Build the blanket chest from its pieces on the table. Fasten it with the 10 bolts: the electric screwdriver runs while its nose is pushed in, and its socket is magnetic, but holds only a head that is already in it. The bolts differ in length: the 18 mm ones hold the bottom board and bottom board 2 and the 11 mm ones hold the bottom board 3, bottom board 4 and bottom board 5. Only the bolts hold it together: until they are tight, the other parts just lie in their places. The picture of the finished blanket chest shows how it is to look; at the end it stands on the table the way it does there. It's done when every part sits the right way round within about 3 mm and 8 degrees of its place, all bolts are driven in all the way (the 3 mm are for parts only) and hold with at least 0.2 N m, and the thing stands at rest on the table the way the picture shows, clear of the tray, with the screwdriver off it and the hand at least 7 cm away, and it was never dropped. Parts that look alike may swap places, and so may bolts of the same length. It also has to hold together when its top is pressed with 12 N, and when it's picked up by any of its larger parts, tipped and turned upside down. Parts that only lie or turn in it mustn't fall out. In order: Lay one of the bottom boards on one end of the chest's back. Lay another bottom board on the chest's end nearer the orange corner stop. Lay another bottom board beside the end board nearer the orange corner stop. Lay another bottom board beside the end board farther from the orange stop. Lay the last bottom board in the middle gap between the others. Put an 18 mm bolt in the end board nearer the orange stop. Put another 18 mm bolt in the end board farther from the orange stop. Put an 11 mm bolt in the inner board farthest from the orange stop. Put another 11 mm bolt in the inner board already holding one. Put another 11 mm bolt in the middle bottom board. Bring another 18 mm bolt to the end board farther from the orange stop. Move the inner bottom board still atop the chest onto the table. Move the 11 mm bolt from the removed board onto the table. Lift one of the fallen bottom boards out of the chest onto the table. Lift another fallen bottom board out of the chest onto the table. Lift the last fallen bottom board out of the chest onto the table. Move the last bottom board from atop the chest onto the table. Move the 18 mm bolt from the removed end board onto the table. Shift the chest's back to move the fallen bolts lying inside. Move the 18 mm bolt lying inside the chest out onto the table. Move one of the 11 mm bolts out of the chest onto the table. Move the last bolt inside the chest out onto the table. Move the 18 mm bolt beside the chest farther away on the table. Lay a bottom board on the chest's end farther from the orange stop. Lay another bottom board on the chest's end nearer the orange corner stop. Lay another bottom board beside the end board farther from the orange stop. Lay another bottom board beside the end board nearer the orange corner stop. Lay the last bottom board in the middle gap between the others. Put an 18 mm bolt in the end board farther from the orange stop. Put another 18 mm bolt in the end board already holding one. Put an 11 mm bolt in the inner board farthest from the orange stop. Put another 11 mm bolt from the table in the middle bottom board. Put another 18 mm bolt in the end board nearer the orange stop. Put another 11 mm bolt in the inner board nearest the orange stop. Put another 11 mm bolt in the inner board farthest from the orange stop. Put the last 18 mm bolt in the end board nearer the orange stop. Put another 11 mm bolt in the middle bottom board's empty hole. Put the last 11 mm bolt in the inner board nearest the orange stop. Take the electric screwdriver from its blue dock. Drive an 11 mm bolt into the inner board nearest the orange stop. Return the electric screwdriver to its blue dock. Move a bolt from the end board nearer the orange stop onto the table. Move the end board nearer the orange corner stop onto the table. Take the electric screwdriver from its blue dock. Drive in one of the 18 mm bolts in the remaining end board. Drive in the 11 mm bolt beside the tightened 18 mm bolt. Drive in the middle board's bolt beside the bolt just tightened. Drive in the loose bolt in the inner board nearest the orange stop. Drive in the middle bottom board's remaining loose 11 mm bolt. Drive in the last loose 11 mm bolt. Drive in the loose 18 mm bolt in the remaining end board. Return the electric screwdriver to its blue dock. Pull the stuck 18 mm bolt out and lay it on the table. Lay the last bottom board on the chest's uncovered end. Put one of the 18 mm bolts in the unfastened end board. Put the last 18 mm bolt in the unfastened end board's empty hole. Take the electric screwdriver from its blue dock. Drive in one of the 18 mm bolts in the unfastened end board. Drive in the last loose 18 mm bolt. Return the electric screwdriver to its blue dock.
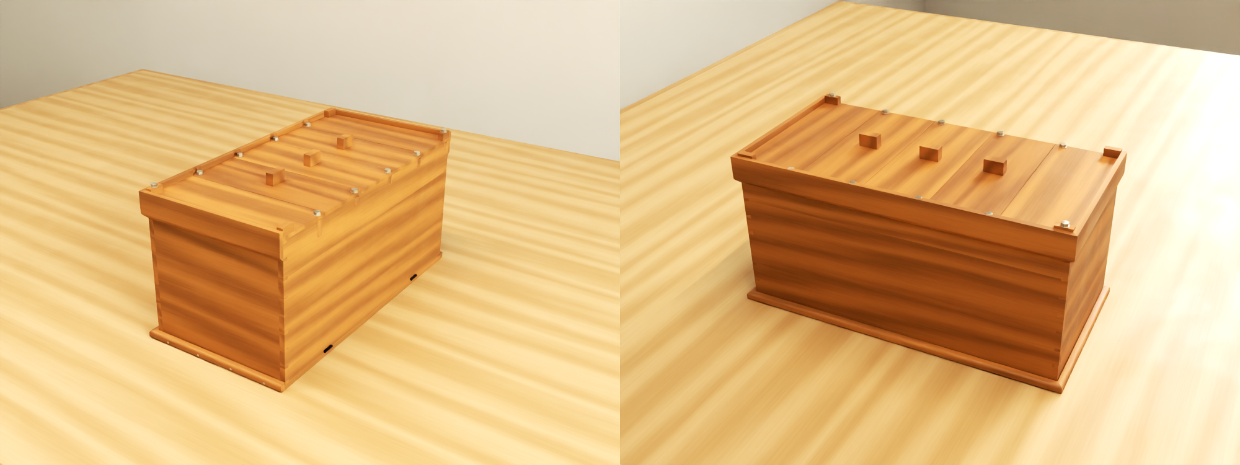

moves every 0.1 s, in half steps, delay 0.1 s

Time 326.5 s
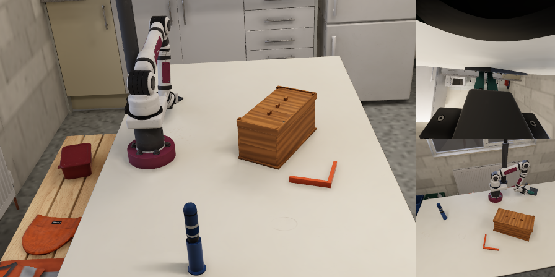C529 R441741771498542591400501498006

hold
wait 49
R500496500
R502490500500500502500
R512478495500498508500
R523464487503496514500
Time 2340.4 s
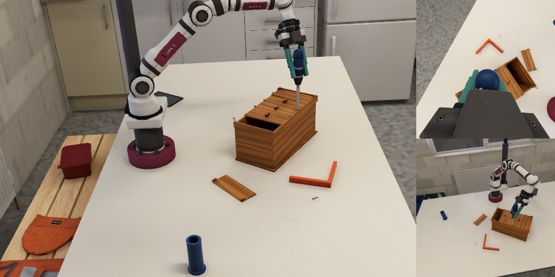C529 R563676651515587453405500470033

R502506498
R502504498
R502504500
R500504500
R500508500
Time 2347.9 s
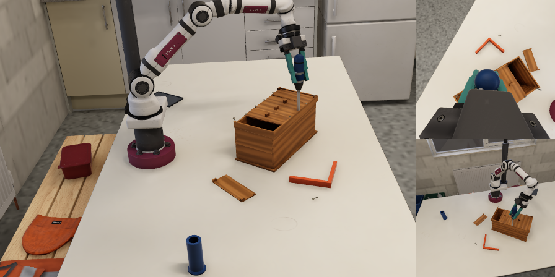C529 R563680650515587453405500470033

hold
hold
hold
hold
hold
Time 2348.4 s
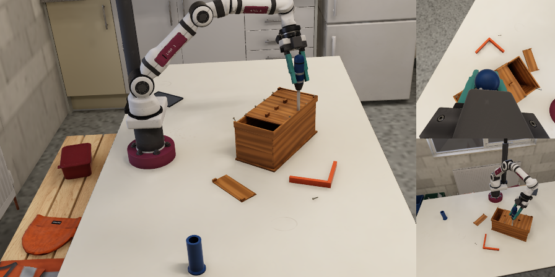C529 R563680650514587453405499470033

hold
hold
hold
hold
hold
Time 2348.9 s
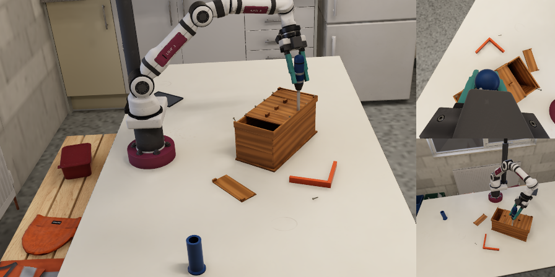C529 R563680651515587453405499469033

hold
hold
hold
hold
hold
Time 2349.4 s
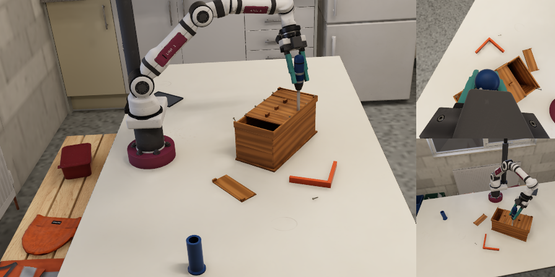C529 R563680650514587453405499470033

hold
hold
hold
hold
hold
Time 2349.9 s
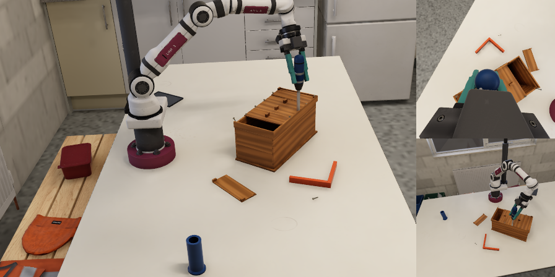C529 R563680650514587453405499470033

hold
hold
hold
R502502500500498500500
R502496500500494500500
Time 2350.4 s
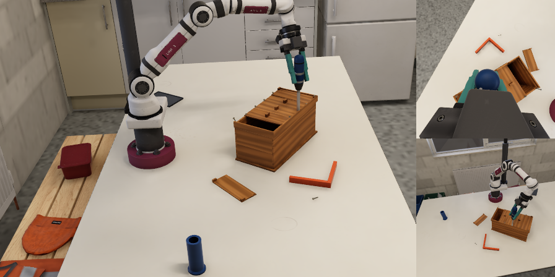C529 R563680650514587453405499470033

R502490500500494498500
R500486500
R500484500
R500490502500500500500
hold
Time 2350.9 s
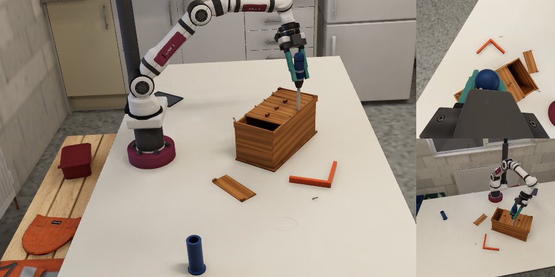C529 R563678650516587454406500467033

R500498500
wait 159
R498496498500502500500
R496494496500504500500
R487490487500514500500
R474486471500526500500
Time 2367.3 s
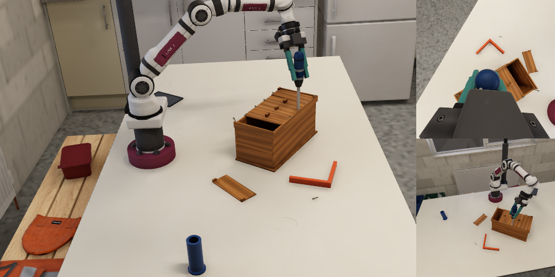C529 R563677650515587453405500468033

R466484460500536500500
R459486454500542500500
R462490460500538500500
R472492467498528500500
R483496481498516502500
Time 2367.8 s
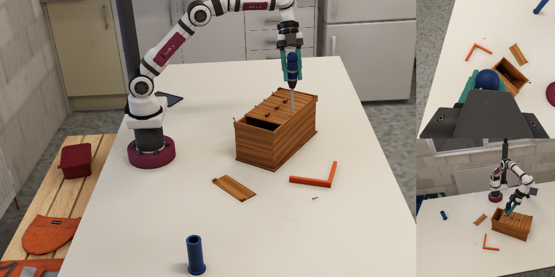C529 R555674641502587451400500497033

hold
R498498498500502500500
hold
hold
hold
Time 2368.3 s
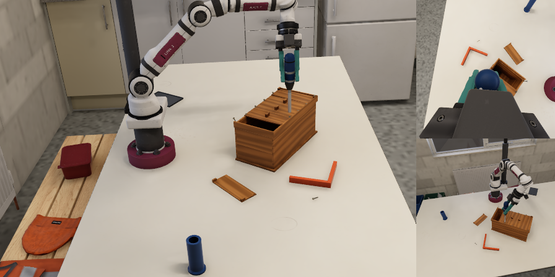C529 R553673638498587451400500505033

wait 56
R500502502
R500508502
R502514502
R500518502
R500514500
R500508500
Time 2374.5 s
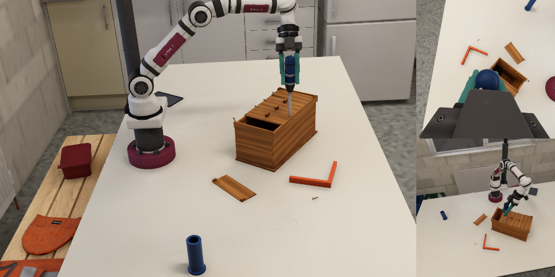C529 R553676639498587451400500505033

R500504498
R500504498
R500506498
hold
R500506500
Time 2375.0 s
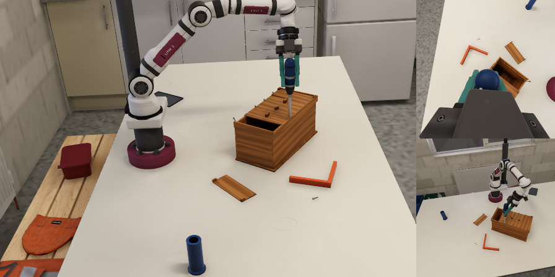C529 R553678638498587451400500504033

R500508500
R502508502
R502508502
hold
R500508498
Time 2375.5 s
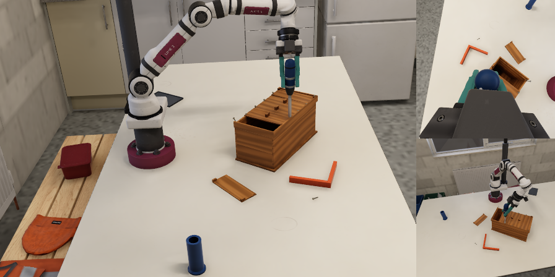C529 R553678639498587451400500504033

hold
hold
hold
hold
hold
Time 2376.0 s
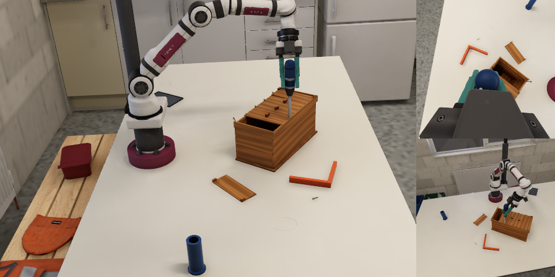C529 R553679638497587451400500504033

hold
hold
hold
hold
R502506500
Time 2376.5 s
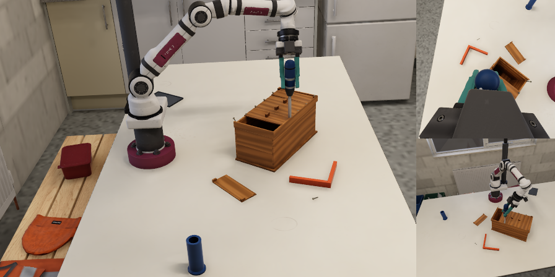C529 R553679638497587451400499504033

hold
R500506502
hold
hold
hold
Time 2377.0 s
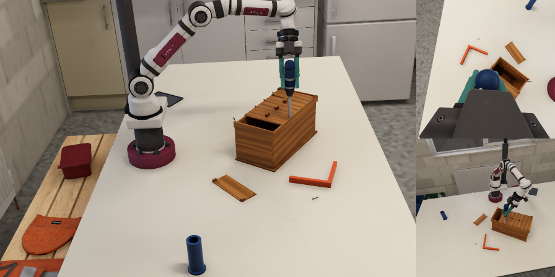C529 R553679638497587450400500504033

hold
hold
R500506500
hold
hold
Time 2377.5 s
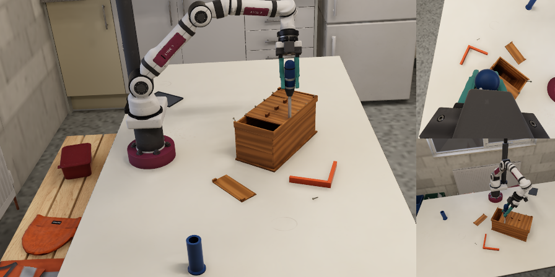C529 R553679638498587450400500504033

hold
R500506502
hold
R502506500
R502506500
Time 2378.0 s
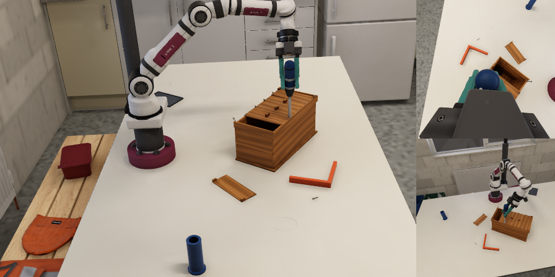C529 R553679638498587450400500504033

R500508500
hold
R500506502
hold
hold
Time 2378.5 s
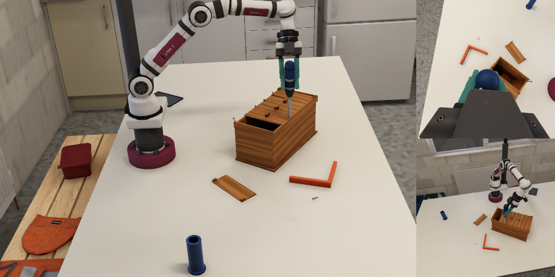C529 R553680638498587450400500504033

hold
hold
hold
hold
hold
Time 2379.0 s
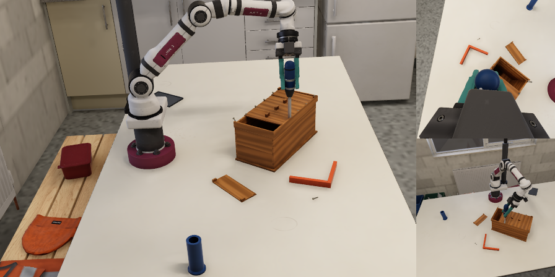C529 R553680639498587450400500504033

hold
hold
R500502500502498500500
R500496500502494500500
R500490500502494500500
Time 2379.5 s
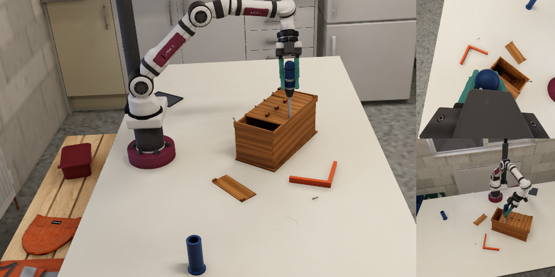C529 R553680638498587450400500504033

R502486502
R502486502
hold
hold
hold
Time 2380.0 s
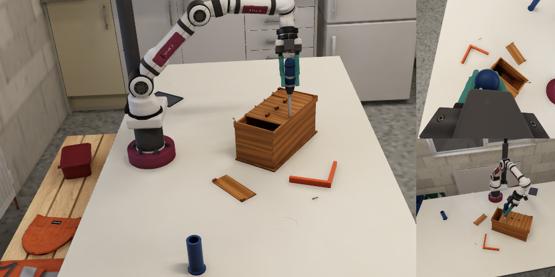C529 R553677639499587451400500501033

hold
hold
hold
hold
hold
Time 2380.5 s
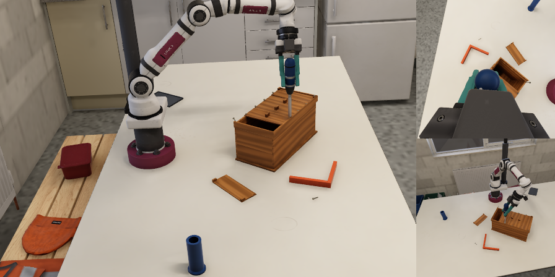C529 R553678639499587451400500501033

hold
hold
hold
hold
hold
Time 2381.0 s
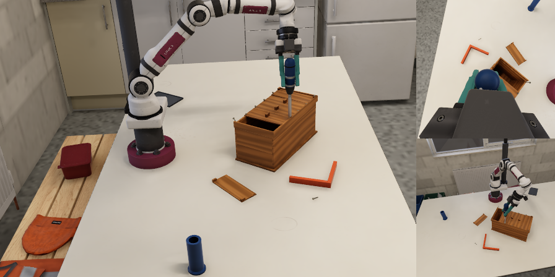C529 R553678639499587451400500501033

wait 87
R498496502500502500500
R494492504502506500500
R485490515504514498500
R471488526506524498500
R456490538506536500500
R446492547508546500500
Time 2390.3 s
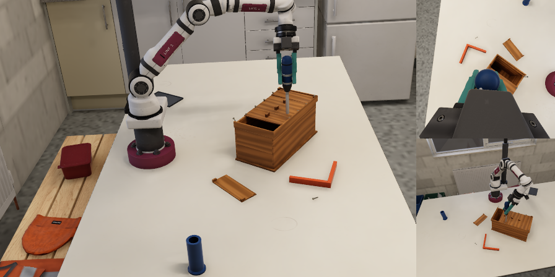C529 R549676642494589454401501514033

R443494553506552500500
R441492553504554502500
R439494555502554504500
R437494556498554506500
R443494549494552506500
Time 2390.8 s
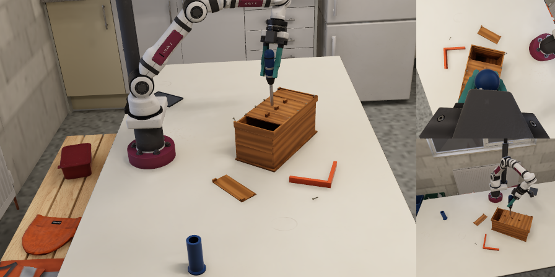C529 R536674654477590463415500553033

R452494543494544506500
R464496532494532506500
R473498523496522504500
R485500513498512502500
hold
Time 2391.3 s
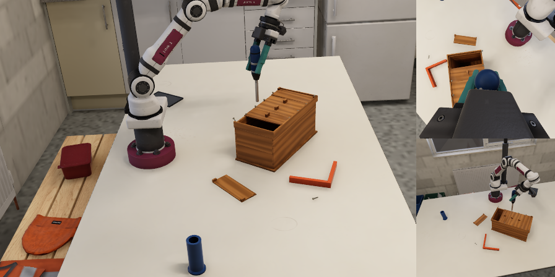C529 R524673664461587470439500579033

hold
hold
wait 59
R500504500
R500512500
R498518500
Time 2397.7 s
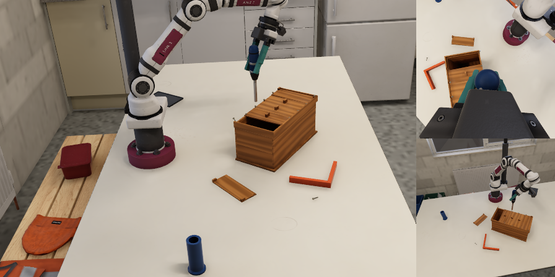C529 R524674665461587470439500579033

R496518500
R498514502
R500508502
R498506502
R498508500
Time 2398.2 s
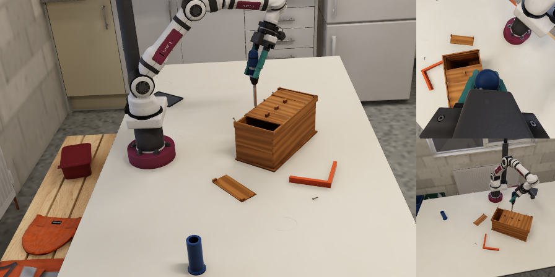C529 R524678665461587470439500579033

hold
R500506500
R500508500
hold
R500506500
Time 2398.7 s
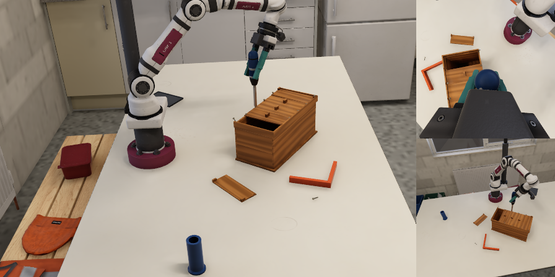C529 R524679665461587470439500579033

R500506502
hold
hold
hold
hold
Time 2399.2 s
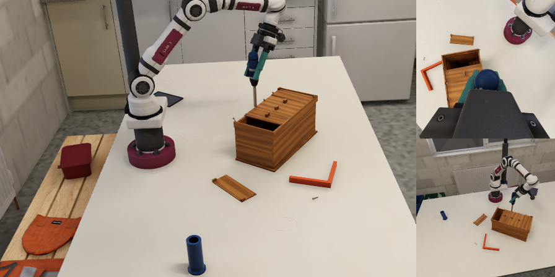C529 R524679665461587469439500579033

hold
hold
hold
hold
R500504500
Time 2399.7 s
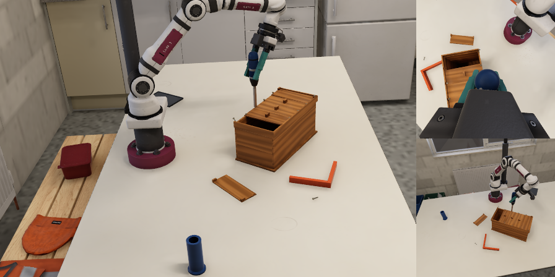C529 R524679665461587469439500579033

R500506500
hold
hold
hold
hold
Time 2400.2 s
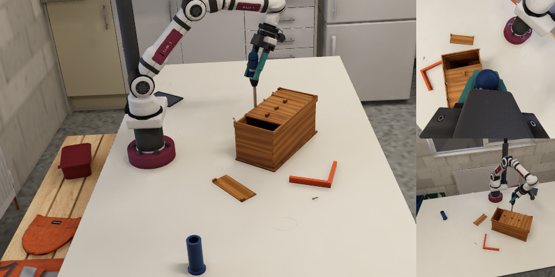C529 R524679665461587470439500579033

hold
hold
hold
hold
hold
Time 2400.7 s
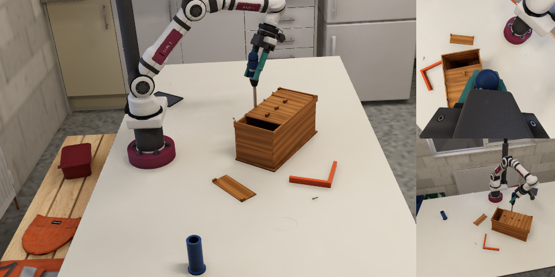C529 R524679665461587470439500579033

R500504502
R498504502
hold
R500504502
hold
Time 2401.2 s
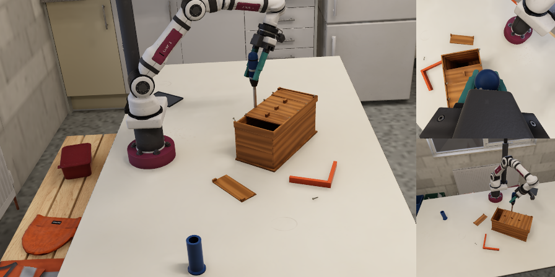C529 R524679665461587469439501579033

hold
R500504500
hold
hold
hold
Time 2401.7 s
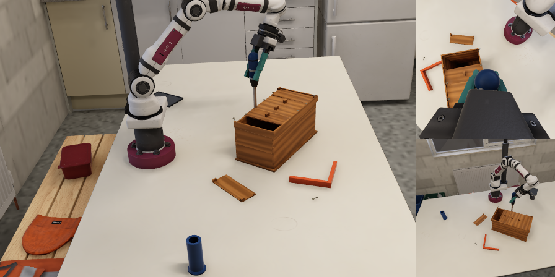C529 R524680665461587470439500579033

hold
hold
hold
hold
hold
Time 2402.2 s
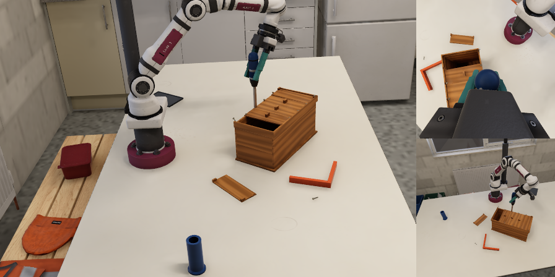C529 R524680665461587469439500579033

hold
hold
hold
R500498500502496500500
R500492500502494500500
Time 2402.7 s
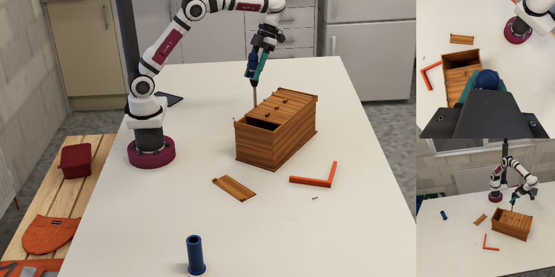C529 R524680665461587470439500579033

R500488500
R500482500
hold
hold
hold
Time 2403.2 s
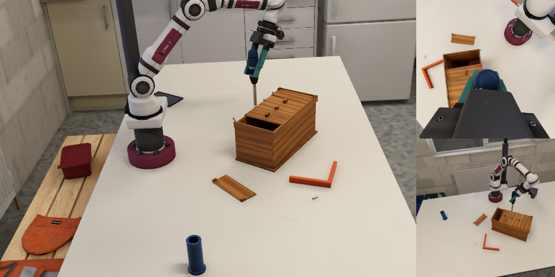C529 R524677665462587469437500578033

hold
R500498500500498500500
hold
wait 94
R502494502500498500500
R504492506500492500500
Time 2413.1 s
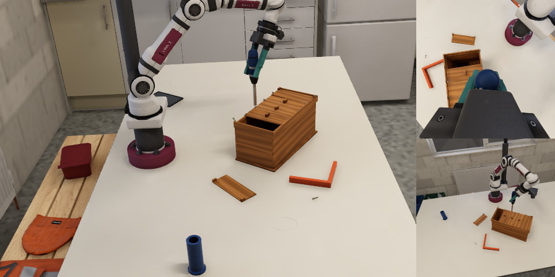C529 R524677664462587469436500577033

R511490511500484500500
R517490515502474500500
R523490521502462498500
R527492523502454498500
R529492526500452500500
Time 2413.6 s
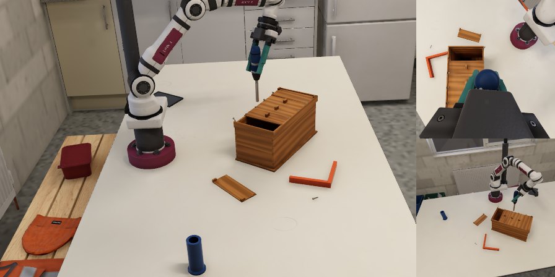C529 R527675668469587463423499564033

R528494529500452500500
R525494525498456500500
R521494521498464500500
R515496515500474500500
R508496508500484500500
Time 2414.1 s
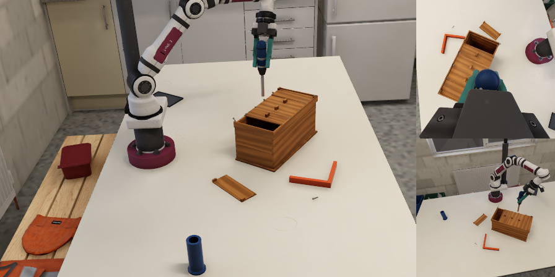C529 R533673674485587453404500529033

hold
hold
hold
hold
R500498502
hold
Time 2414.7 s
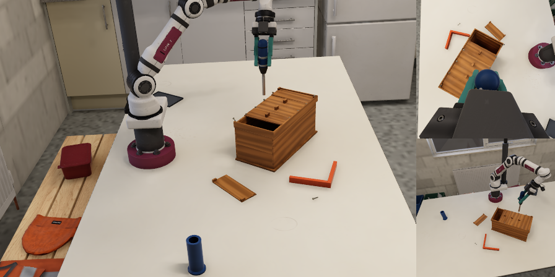C529 R534673675489587452402500522033

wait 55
R500500500
R500506500
R498512500
R498516500
R500516500
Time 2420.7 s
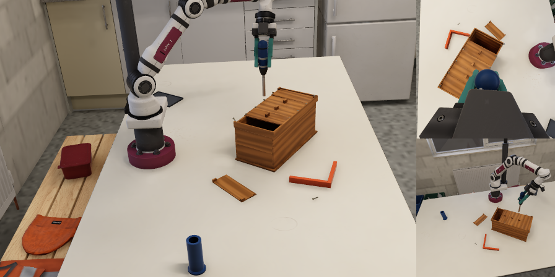C529 R534675675489587452403500522033

R502512500
R504506500
R502506500
R502506500
R500508500
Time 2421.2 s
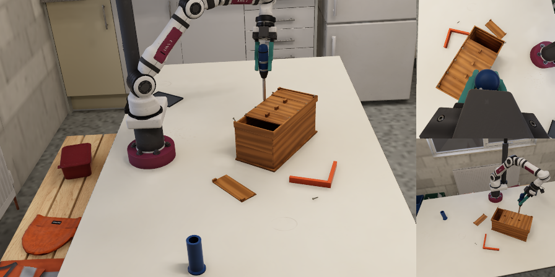C529 R535678675489587452402500522033

R500508502
R500508502
R500508500
R500506498
R500506500
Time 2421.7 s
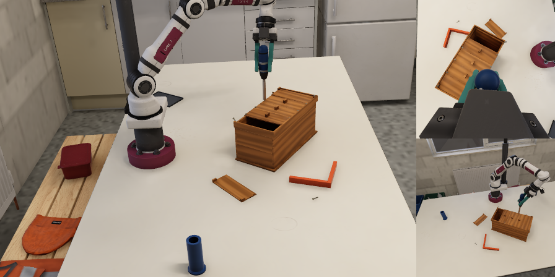C529 R535679675489587452403500522033

hold
hold
hold
hold
hold
